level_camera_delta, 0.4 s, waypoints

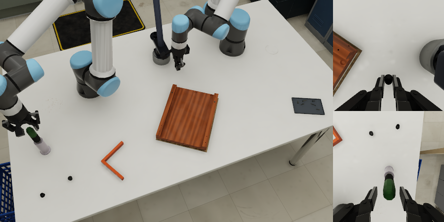R -558 1022 590, 1 100 -1, -94 1 -35, 49. L 59 1147 1045, -1 100 0, -35 0 94, 18. Camera 1228, 0 83 55, 100 0 0

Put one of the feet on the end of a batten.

R547495458500500500484 L487449423501500499482
